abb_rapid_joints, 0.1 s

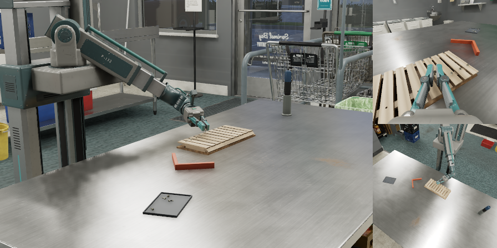R joints -45 57 48 48 -87 -71 -59, 570 213 63, 84 -50 -22, -51 -86 0, 6. Torso joints 690. Base. Camera 1687 -1411 578, -58 78 -25, 81 59 -1
MoveAbsJ [-44.7,56.6,47.6,47.5,-86.6,-71.0,-58.8], vmax, fine, tool0;
g_MoveTo 6.0;
Set_torso [690.0];
Set_base [0.0,0.0,0.0];

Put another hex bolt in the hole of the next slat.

MoveAbsJ [-47.3,55.6,56.8,56.7,-87.6,-74.7,-58.3], vmax, fine, tool0;
g_MoveTo 0.1;
